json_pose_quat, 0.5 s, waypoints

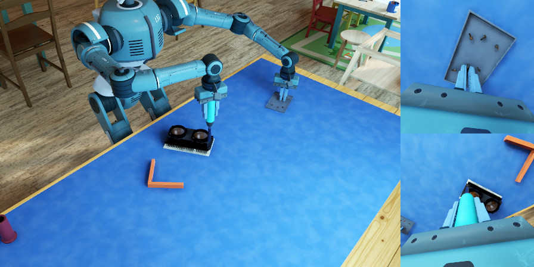R 504 -33 199, 1 0 -100, -36 -93 0, 34. L 516 489 15, 0 0 -100, -89 -46 0, 6. Base. Camera 1231 -883 1056, -51 56 -65, 73 68 2
{"right": {"position": [0.504, -0.033, 0.199], "rotation": [0.001, 0.983, -0.184, 0.006], "gripper": 0.034}, "left": {"position": [0.516, 0.489, 0.015], "rotation": [0.001, -0.855, 0.519, 0.001], "gripper": 0.006}, "base": [0.000, 0.000, 0.000]}

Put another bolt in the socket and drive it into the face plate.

{"right": {"position": [0.504, -0.033, 0.200], "gripper": 0.000}, "left": {"gripper": 0.005}}
